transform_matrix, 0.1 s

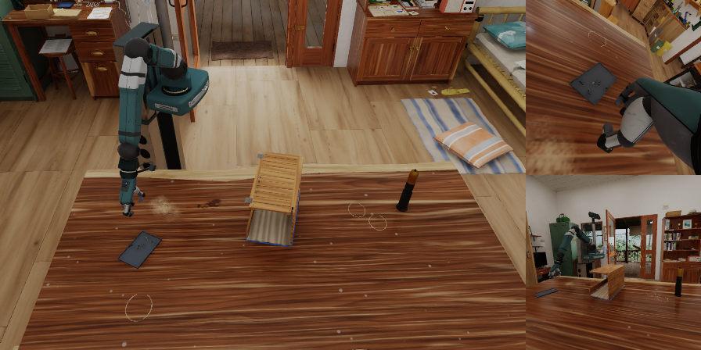R 154 -568 91, 11 15 -98, -5 -99 -16, 28, tips 17 17 107, 16 77 108, 6 44 74. Base. Camera 950 -1421 1282, -23 69 -69, 95 32 1
matrix: 0.993 -0.046 0.109 0.154 -0.062 -0.987 0.151 -0.568 0.100 -0.157 -0.983 0.091; gripper: 0.028; thumb: 0.017 0.017 0.107; index: 0.016 0.077 0.108; middle: 0.006 0.044 0.074
base: 0.000 0.000 0.000

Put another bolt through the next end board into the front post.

matrix: 0.993 -0.048 0.111 0.153 -0.064 -0.987 0.150 -0.568 0.103 -0.156 -0.982 0.092; thumb: 0.016 0.018 0.107
base: 0.000 0.000 -0.096
